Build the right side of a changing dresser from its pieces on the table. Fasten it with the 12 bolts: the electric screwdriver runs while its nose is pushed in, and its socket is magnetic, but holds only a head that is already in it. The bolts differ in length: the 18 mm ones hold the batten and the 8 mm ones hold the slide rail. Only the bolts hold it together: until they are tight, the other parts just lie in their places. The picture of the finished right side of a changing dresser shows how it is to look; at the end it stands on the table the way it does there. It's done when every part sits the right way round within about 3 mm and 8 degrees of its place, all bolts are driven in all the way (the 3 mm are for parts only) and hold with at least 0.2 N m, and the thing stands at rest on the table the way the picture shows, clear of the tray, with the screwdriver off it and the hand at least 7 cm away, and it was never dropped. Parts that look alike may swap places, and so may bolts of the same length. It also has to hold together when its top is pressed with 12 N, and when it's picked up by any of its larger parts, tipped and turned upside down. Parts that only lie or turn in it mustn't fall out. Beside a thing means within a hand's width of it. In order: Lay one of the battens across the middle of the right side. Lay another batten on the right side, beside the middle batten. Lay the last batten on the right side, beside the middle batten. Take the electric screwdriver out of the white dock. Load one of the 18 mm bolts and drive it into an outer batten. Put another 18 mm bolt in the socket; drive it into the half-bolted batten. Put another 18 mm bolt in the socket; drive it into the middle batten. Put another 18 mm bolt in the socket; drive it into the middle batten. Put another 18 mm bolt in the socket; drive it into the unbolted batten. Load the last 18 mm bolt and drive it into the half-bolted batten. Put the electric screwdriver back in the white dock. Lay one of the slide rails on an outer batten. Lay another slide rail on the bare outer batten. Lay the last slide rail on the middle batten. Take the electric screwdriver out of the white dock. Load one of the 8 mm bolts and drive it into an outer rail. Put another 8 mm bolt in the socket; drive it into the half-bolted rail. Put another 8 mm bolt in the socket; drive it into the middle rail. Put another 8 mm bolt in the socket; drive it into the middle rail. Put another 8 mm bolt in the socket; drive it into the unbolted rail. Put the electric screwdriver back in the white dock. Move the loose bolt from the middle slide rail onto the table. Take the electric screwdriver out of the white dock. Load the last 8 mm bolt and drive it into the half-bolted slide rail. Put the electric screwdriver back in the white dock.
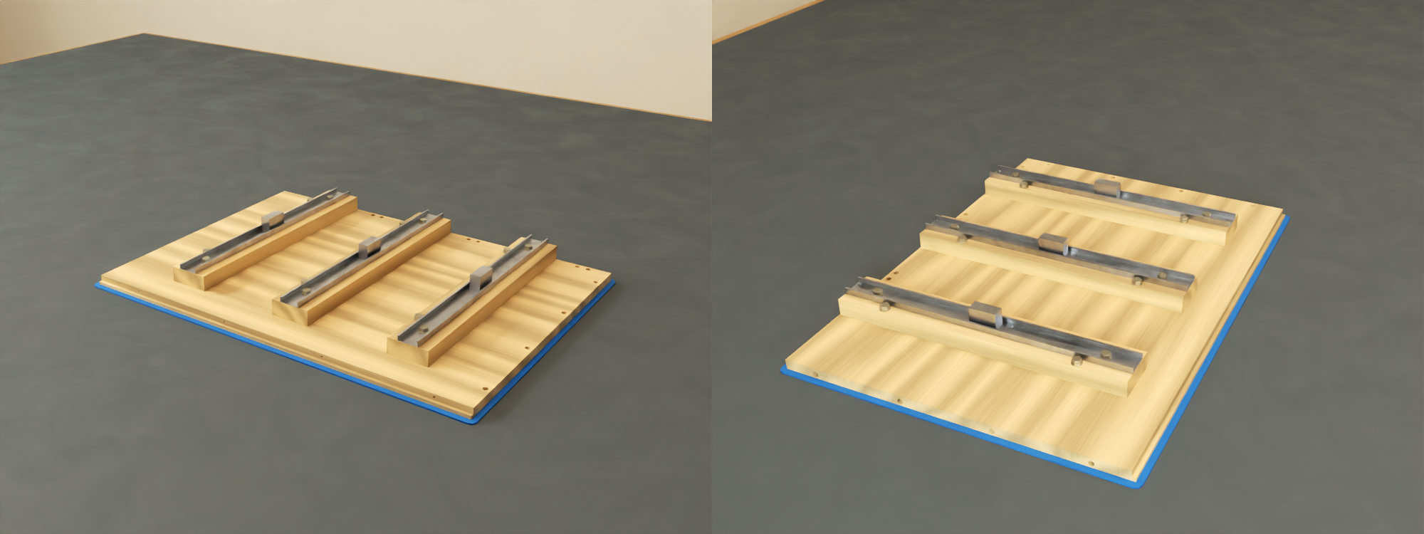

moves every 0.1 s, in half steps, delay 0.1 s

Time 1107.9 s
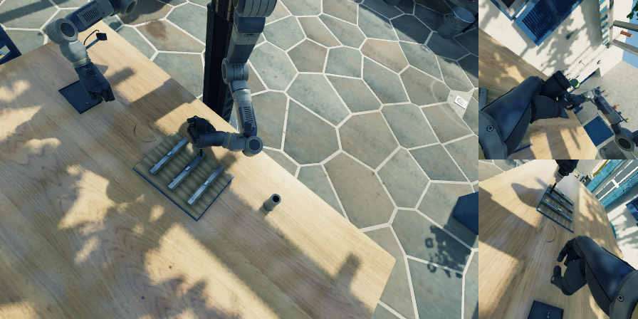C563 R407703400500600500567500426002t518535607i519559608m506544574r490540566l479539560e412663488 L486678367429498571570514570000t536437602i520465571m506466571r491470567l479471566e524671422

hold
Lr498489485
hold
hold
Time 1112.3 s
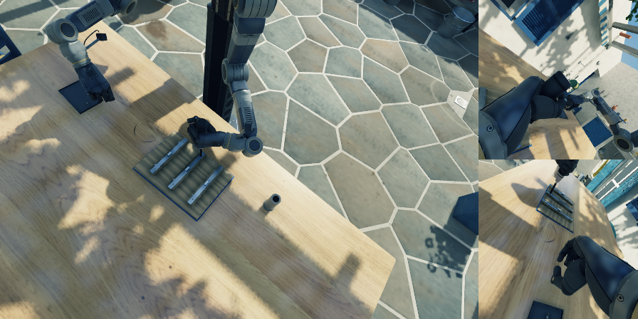C563 R407703400500600500567500426002t518535607i519559608m506544574r490540566l479539560e412663488 L486678367430496571570515570000t536437603i520465572m505466571r491471567l479472566e524671421

Lm500491486
L502514499
hold
L504514499
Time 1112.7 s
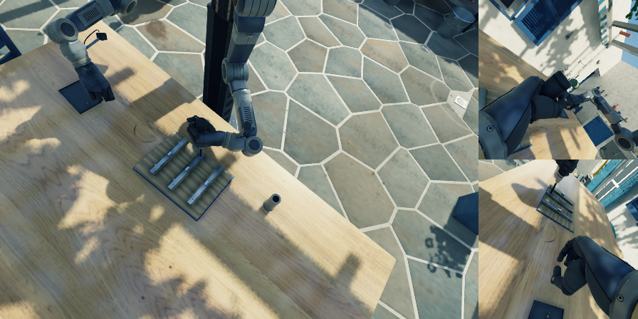C563 R407703400500600500567500426002t518535607i519559608m506544574r490540566l479539560e412663488 L486678367430498571570515570000t536437603i520465572m506466571r491471567l479471566e524671421

hold
hold
Ll499488479
hold
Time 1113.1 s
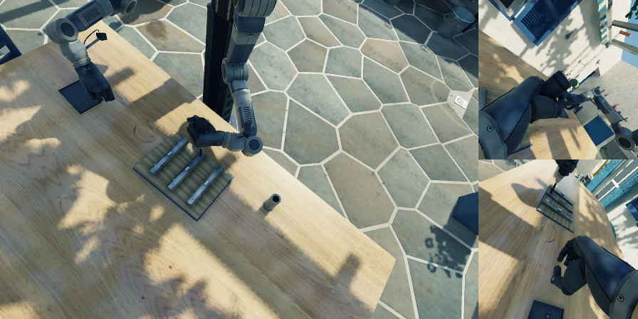C563 R407703400500600500567500426002t518535607i519559608m506544574r490540566l479539560e412663488 L486678367430498571570515570000t536437603i520465572m506466571r491471567l479471566e524671422

Lt498496498
hold
hold
hold
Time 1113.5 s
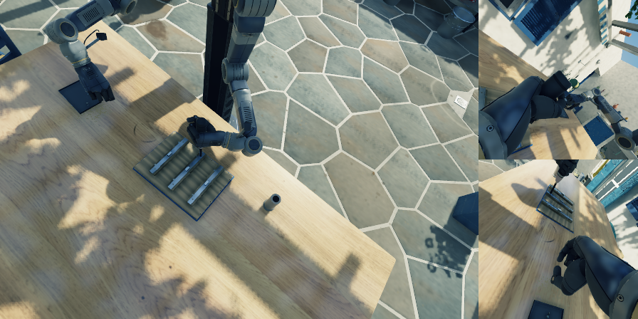C563 R407703400500600500567500426002t518535607i519559608m506544574r490540566l479539560e412663488 L486678367430498571570515570000t536437603i520465572m506466571r491471567l479471566e524671422

hold
Lr499489484
hold
hold
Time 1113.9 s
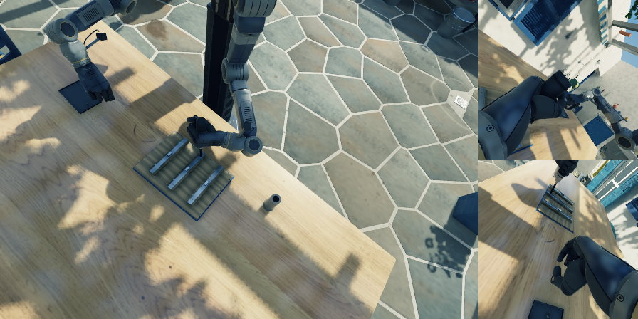C563 R407703400500600500567500426002t518535607i519559608m506544574r490540566l479539560e412663488 L486678367430498571570515570000t536437603i520465572m506466571r491471567l479471566e524671422

hold
L503510497
L504506499
L504502499
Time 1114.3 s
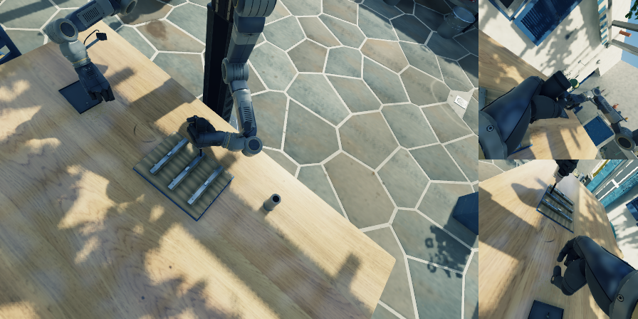C563 R407703400500600500567500426002t518535607i519559608m506544574r490540566l479539560e412663488 L486678367430498571570515570000t536437603i520465572m506466571r491471567l479472566e524671422

L503498501
L501492504t497495497
L502490506
L501490504t498496498
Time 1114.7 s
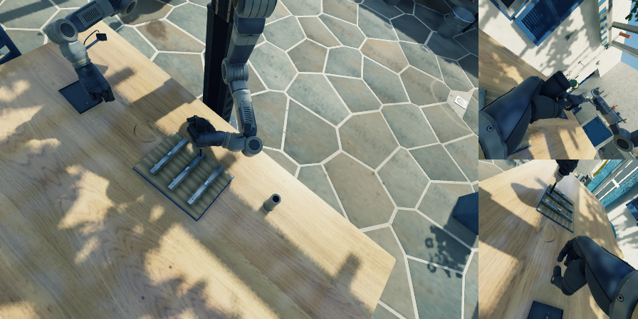C563 R407703400500600500567500426002t518535607i519559608m506544574r490540566l479539560e412663488 L486677367430496571570514570000t536437603i520465572m506466571r491471567l479472566e524671422

L503486501t499498499r499489485
L503486501
L506488498
L507488495
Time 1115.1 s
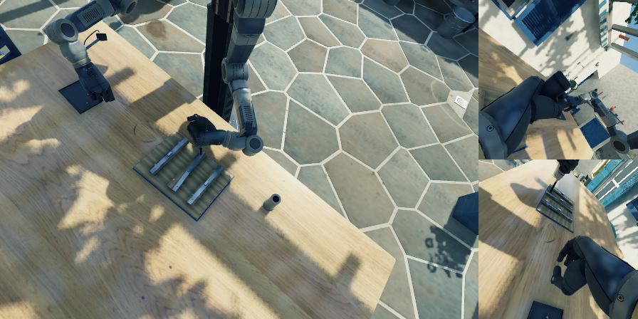C563 R407703400500600500567500426002t518535607i519559608m506544574r490540566l479539560e412663488 L486675367430494571570513570000t535437603i519465572m505466571r491471567l479472566e524671423

hold
L504496499
L503496501
hold
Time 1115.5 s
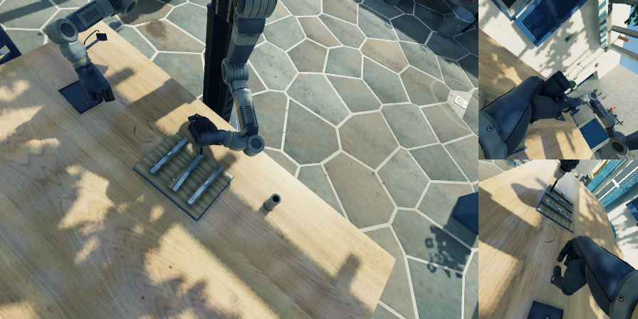C563 R407703400500600500567500426002t518535607i519559608m506544574r490540566l479539560e412663488 L487673366430493571570513570000t535437603i519465572m505466571r491471567l479472566e524671422

hold
hold
hold
hold
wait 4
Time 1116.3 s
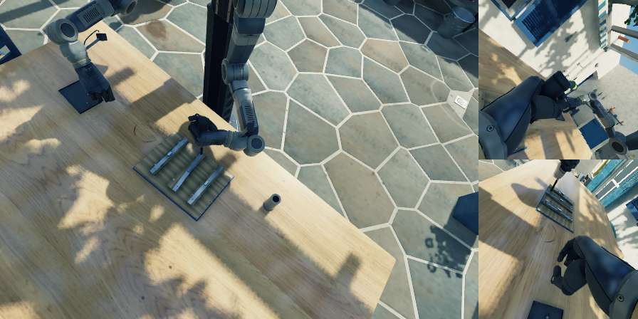C563 R407703400500600500567500426002t518535607i519559608m506544574r490540566l479539560e412663488 L487673366430493571570514570000t535437603i519465572m505466571r491471567l479472566e524671422

hold
hold
hold
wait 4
Li502492484
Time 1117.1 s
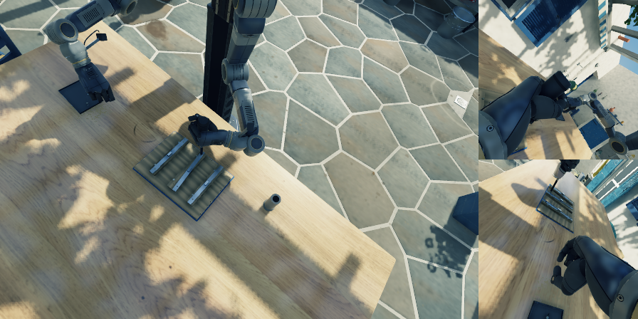C563 R407703400500600500567500426002t518535607i519559608m506544574r490540566l479539560e412663488 L487673366430493571570514570000t535437603i519465572m505466571r491471567l479472566e524671422

hold
hold
hold
hold
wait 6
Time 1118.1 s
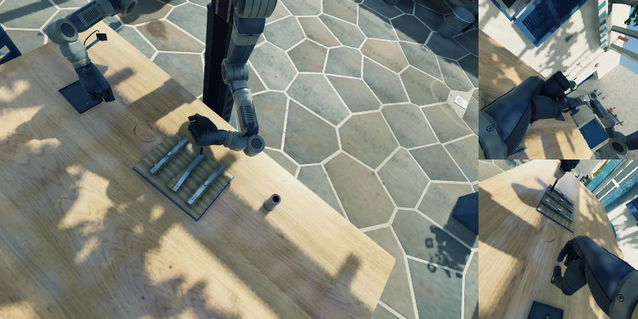C563 R407703400500600500567500426002t518535607i519559608m506544574r490540566l479539560e412663488 L487673366430493571570514570000t536438603i520465571m505466571r491471567l479472566e524671422

Lr499488486
Ll499488478
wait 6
Li501491484m499490487
hold
Lr499489485
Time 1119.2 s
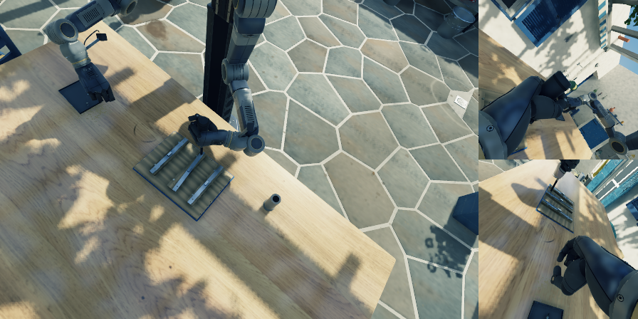C563 R407703400500600500567500426002t518535607i519559608m506544574r490540566l479539560e412663488 L487673366430493571570514570000t536437603i520465572m505466571r491471567l479472566e524671422

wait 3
Lm500491487
hold
L501500502
L503502501
L503506501t498496498
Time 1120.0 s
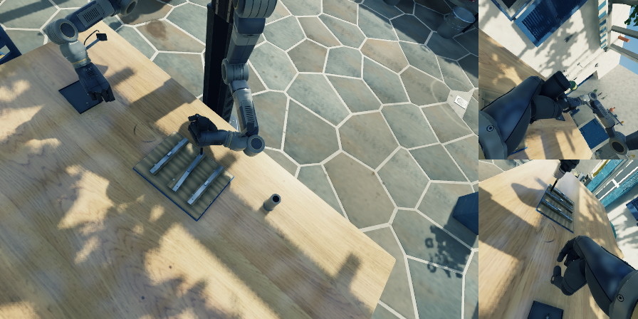C563 R407703400500600500567500426002t518535607i519559608m506544574r490540566l479539560e412663488 L487673366430493571570514570000t536437603i519465572m505466571r491471567l479472566e524671422

L502506499
L502506499
L503506501t499497499
L501504504
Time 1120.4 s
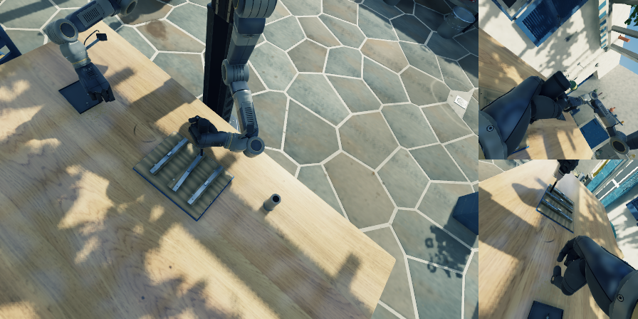C563 R407703400500600500567500426002t518535607i519559608m506544574r490540566l479539560e412663488 L487675366430493571570514570000t535437603i519465572m505466571r491471567l479472566e524671421

L499504503m500491486
L499504503t498496498
L498504501
L501504502t499497498
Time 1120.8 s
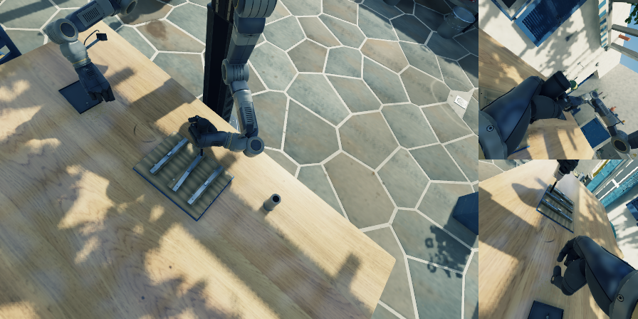C563 R407703400500600500567500426002t518535607i519559608m506544574r490540566l479539560e412663488 L487676366430494571570514570000t536438604i519465572m506466571r491471567l479472566e524671421

L501504502
L501504504
Lt498496498
Li502491485
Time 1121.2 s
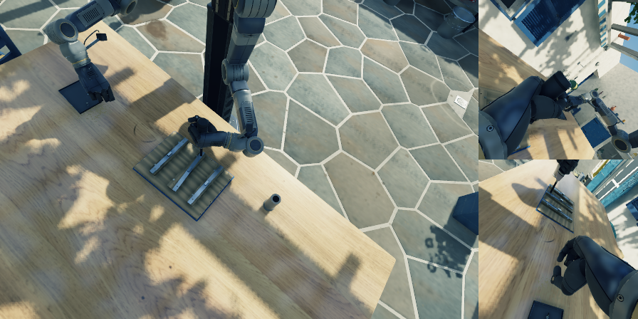C563 R407703400500600500567500426002t518535607i519559608m506544574r490540566l479539560e412663488 L487676366430495571570515570000t536437603i519465572m506466571r491471567l479472566e524671421

Lt498495497
Lt497495497
Lt498497498
L502504499
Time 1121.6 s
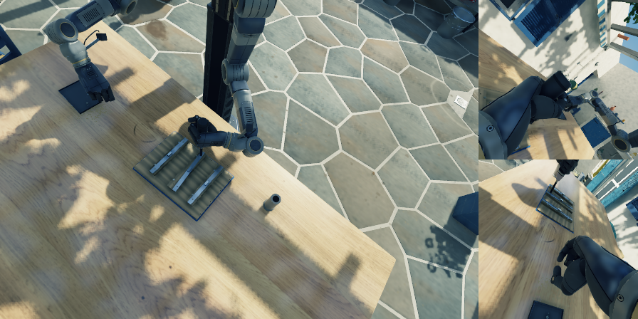C563 R407703400500600500567500426002t518535607i519559608m506544574r490540566l479539560e412663488 L487676367430495571570515570000t535437603i520465572m506466571r491471567l479472566e524671421

Lt499498499
hold
L503500501502500499500
hold
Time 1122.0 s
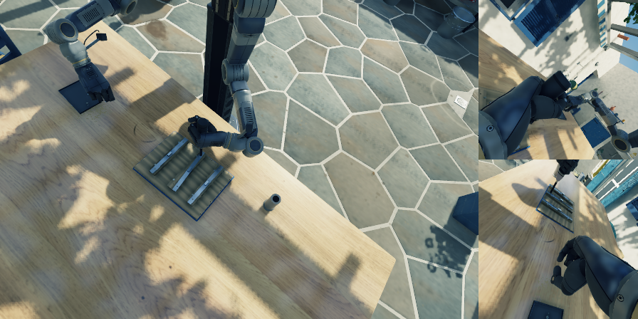C563 R407703400500600500567500426002t518535607i519559608m506544574r490540566l479539560e412663488 L487676366430495571570515570000t536437603i520465572m506466571r491471567l479472566e524671421

hold
Ll499488479
hold
hold
